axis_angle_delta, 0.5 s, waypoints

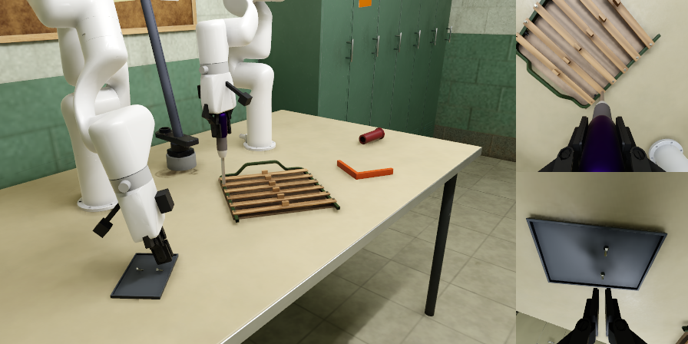R 476 -412 53, 21 16 -96, -71 71 -3, 8. L 265 -47 195, 6 2 -100, 17 -99 -1, 36. Camera 1127 -812 512, -64 68 -37, 73 68 -2

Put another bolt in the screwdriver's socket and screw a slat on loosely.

right position: 0.0 0.0 -0.4; gripper: 0.9
left position: 0.0 0.0 -0.2; rotation: -0.86 -0.48 -0.16 0.2; gripper: 0.0
